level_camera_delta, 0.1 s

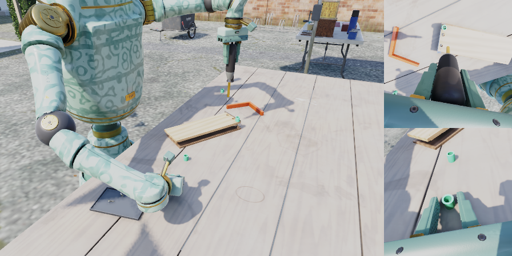R -64 559 694, 17 47 87, 98 0 -19, 29. L 152 285 1076, -1 100 0, -87 0 -48, 36. Base. Camera 577, 0 48 88, 100 0 0

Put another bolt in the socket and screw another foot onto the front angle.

R500500500500500500497 L500499500500500500490 B500500500
